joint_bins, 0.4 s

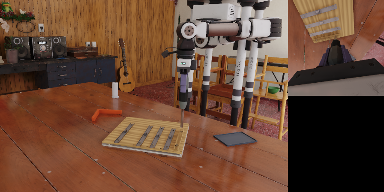R joints -72 98 89 116 -97 -88 23, 665 106 216, -1 1 -100, -92 -39 0, 34. Torso joints 681. Base. Camera 1498 557 439, -76 -60 -27, -62 78 2

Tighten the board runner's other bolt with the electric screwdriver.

129 128 128 126 128 128 129 0 128 128 128 128
